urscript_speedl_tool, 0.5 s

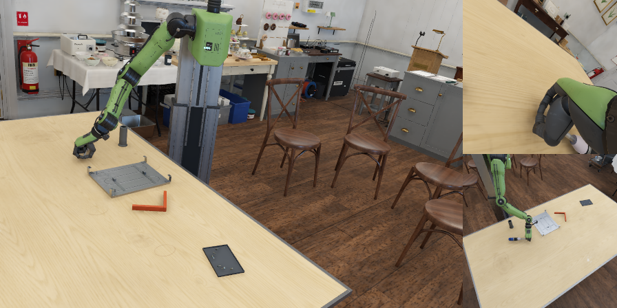R -558 888 1729, -2 100 10, -98 -1 -19, 0, tips 18 39 106, 20 51 108, 7 44 65, -10 42 57. Base. Camera 1657, 6 40 91, 99 -15 0

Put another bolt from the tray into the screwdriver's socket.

speedl(in_tool([-0.003, 0.006, -0.002, 0.01, 0.29, 0.00]), a=5)
rq_move(255)
set_thumb([0.000, 0.000, 0.000])
set_index([0.000, 0.000, 0.000])
set_middle([0.000, 0.000, 0.000])
set_ring([0.000, 0.000, 0.000])
set_base([0.000, 0.000, 0.000])
